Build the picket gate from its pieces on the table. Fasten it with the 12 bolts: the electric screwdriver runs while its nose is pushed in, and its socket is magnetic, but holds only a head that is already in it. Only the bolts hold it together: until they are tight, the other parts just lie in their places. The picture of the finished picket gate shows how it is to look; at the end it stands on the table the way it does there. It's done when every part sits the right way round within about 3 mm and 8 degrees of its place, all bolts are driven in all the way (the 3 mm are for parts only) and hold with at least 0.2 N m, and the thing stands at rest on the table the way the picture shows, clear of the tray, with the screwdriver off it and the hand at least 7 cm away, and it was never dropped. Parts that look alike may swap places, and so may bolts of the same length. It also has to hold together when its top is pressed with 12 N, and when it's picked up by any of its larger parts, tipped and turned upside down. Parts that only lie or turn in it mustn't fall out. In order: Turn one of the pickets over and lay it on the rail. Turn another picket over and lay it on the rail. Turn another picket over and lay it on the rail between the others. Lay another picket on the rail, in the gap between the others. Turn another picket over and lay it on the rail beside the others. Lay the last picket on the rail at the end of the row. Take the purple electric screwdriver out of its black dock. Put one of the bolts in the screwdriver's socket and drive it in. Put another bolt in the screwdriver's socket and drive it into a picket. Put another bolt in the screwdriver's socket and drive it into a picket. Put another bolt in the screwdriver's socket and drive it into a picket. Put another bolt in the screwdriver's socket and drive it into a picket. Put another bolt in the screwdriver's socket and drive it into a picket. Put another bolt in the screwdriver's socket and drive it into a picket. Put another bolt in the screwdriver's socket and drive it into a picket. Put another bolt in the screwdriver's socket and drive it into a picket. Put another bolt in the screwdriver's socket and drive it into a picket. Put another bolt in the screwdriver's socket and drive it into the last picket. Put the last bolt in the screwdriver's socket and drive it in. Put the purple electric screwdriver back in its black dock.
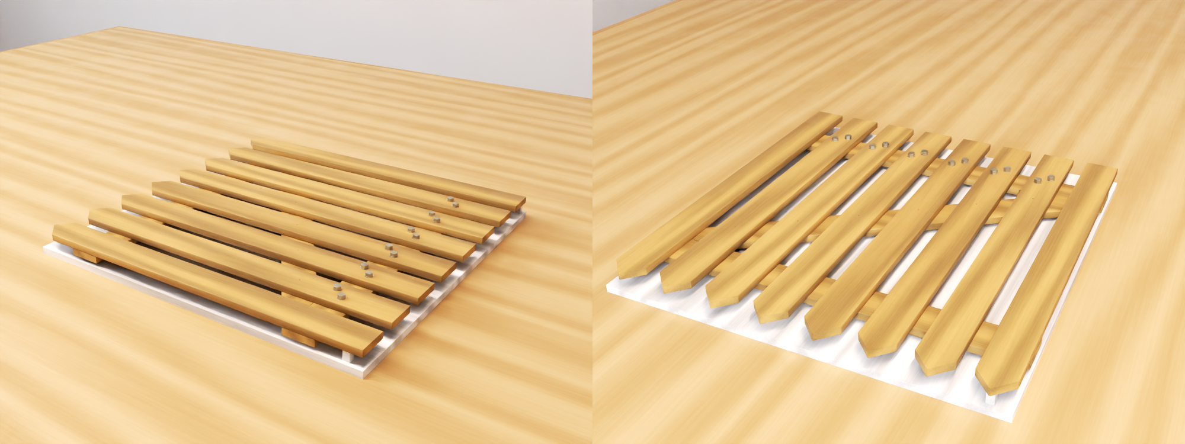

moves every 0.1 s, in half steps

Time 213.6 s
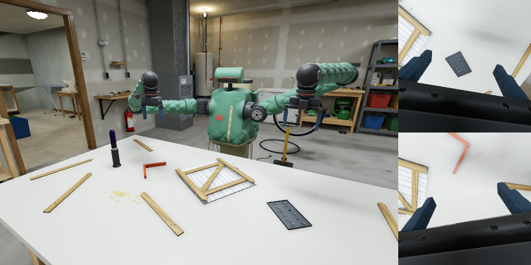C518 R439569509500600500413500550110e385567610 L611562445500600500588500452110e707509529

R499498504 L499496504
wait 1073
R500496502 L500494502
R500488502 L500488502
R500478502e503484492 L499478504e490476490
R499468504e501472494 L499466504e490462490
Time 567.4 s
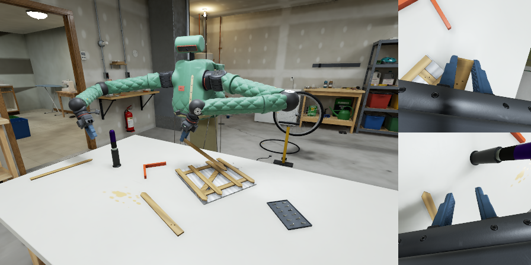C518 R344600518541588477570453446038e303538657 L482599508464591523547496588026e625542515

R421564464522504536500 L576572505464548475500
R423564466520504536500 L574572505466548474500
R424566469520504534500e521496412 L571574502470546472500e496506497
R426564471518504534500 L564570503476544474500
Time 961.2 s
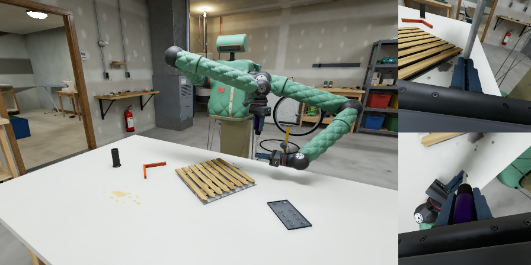C518 R581579492499600500455500589030e469484538 L581614493413506550550499587003e723555528

hold
hold
hold
hold
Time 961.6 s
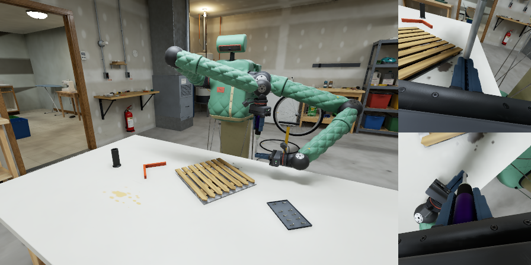C518 R581579492499600500455500589030e469484538 L581614493413506550550499587003e723555528

hold
hold
hold
hold
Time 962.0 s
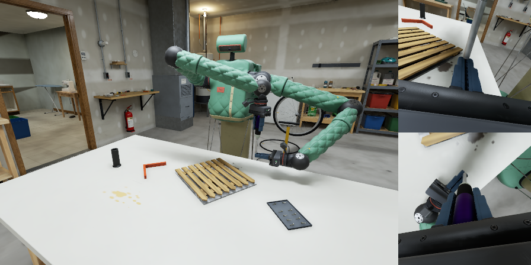C518 R581579492499600500455500590030e469484538 L581614493413506550550499587003e723555528

hold
hold
hold
hold
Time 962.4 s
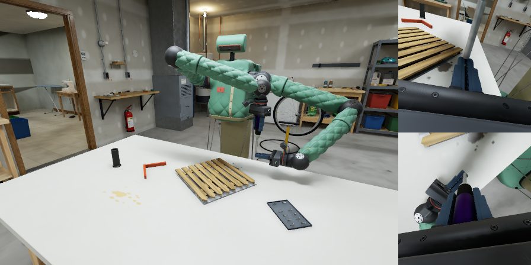C518 R581579492499600499455500589030e470484538 L581614493414505550550499587003e723555528

hold
hold
L500494502500500500514
L499494504500500500506
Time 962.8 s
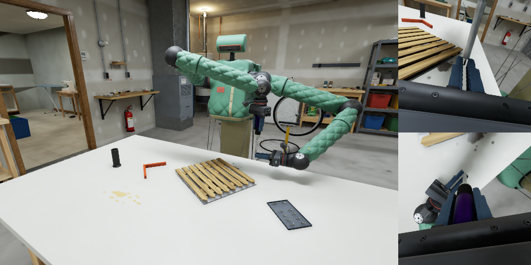C518 R581579492499600500455500589030e470484538 L581614493414506550550499587017e723555528

hold
L500498502500500502496
L500498502500500502497
hold
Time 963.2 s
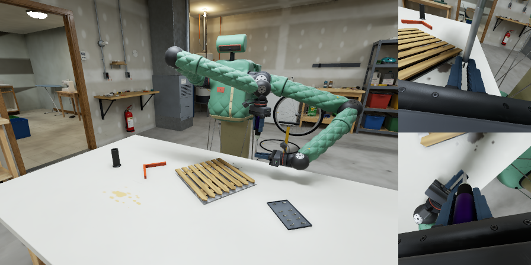C518 R581580492499600500456500590030e470485538 L581614493414505550550499587010e723555528

hold
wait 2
R500490502
R500484502
R499474504e508494499 L502498500
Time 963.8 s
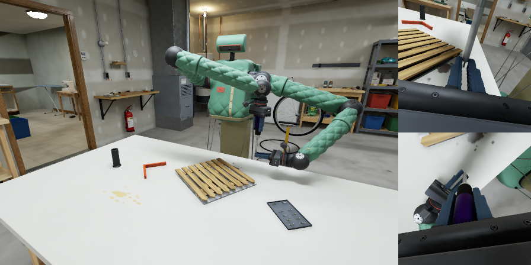C518 R581579492499600500456500590030e470485538 L581613493414504550550499587011e723555528

R497466504 L509498497500498498500
R493460503 L514498492503498494500
R482464501 L517496485508498489504
R462468497 L517494473516498478500
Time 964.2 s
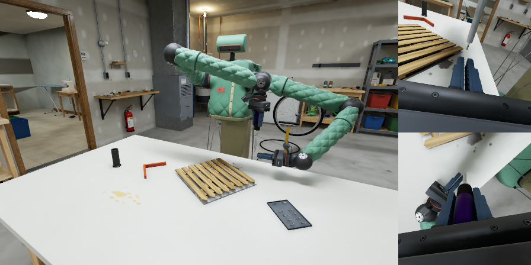C518 R579573492499600500456500590030e468481540 L584613491413506549549495587004e724553528

R440472496 L513492462527494464500
R420478492 L506490452537490450500
R406484492 L503490446545486441500
R398488490e436506529 L502490441549480438500
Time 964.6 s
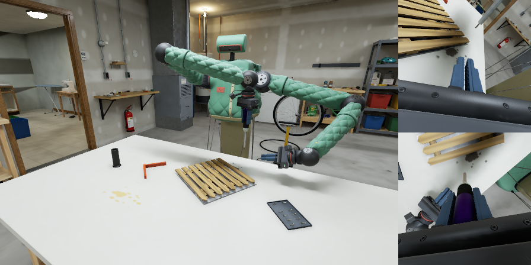C518 R561568489499600500456500590030e455479546 L585612479416526547531452582005e723548526

R398494490 L502492440550474436500
R400500491 L502494440548470435500
R400506491 L502496441546468437500
R396510490e442520530 L502500440546462437500e471506467
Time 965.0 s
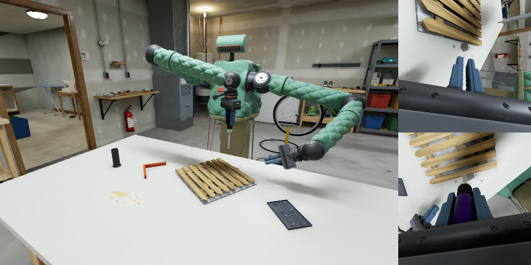C518 R539570486499600500455500590030e439481554 L586612465423548542485422561007e721547521

R398512490 L502500441543460440500
R398516490 L504502442539454442500
R402522491 L504504444536452443500
R400528491e455530527 L504504440534448443500
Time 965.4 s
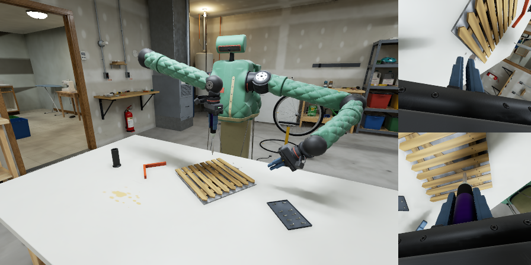C518 R518575484499600500456500590030e426485562 L587613452435567535437426524007e716546516

R404530491 L504508440532444445504
R404534491 L507508438530440446500
R410536492 L506510440527436448500
R414538493e471534517 L504510440523434449500
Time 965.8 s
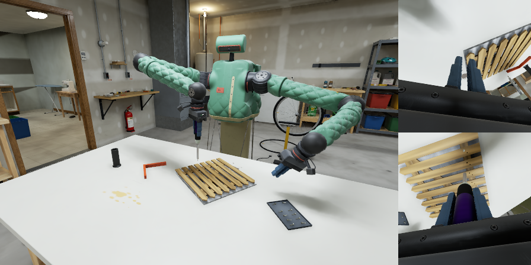C518 R498583481499600500456500590030e416490570 L588617438451583526413457476011e709548509

R422540494 L505512438519430450500
R440536496 L504514440516430454500
R460532497 L504514440512428457500
R476522500 L506516440507426459500
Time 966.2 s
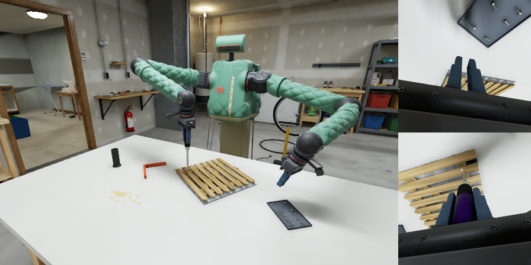C518 R487591480499600500456500590030e411495573 L590620426468593516425486435011e701549502

R489512502 L506516442505426460500
L508518444500426464500
R500498502 L507520446498426467500
L504522454495432471500
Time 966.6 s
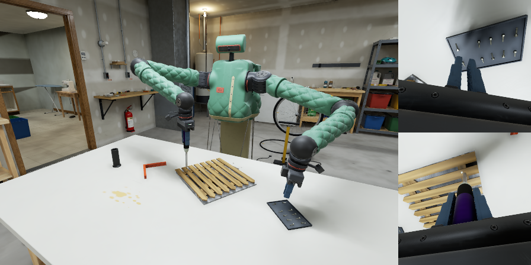C518 R486593479499600500456500590030e410497574 L592625412490599505475502403011e691552495

L503526462494444477500e445514468
L503524472493460483500
L501522484496474489500
L501516496
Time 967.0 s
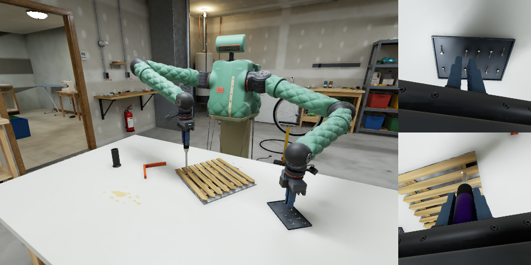C518 R486593479499600500456500590030e410497574 L592630406501600500502500400011e685553491

L500508500498498498500
L500502502
hold
hold
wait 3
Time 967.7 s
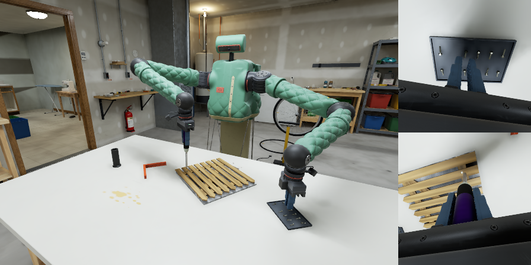C518 R486593479499600500456500590030e410497574 L592632406501600500502500400011e684554491

hold
hold
hold
hold
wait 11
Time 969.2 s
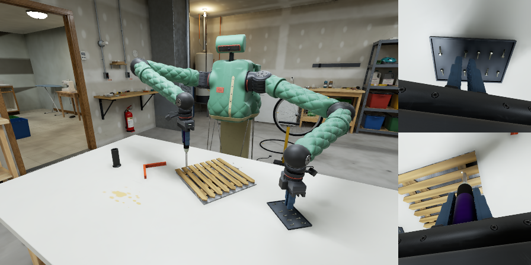C518 R486593479499600500456500590030e410497574 L592632406501600500502500400011e684554491

hold
hold
hold
hold
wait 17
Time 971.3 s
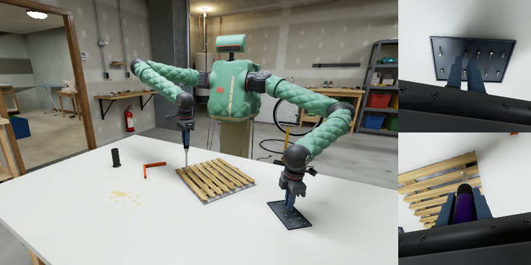C518 R486593479499600500456500590030e410497574 L592632406501600500502500400011e684554491

hold
hold
hold
hold
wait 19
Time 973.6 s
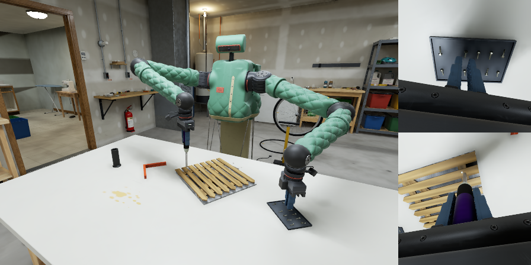C518 R486593479499600500456500590030e410497574 L592632406501600500502500400011e684554491

hold
hold
hold
hold
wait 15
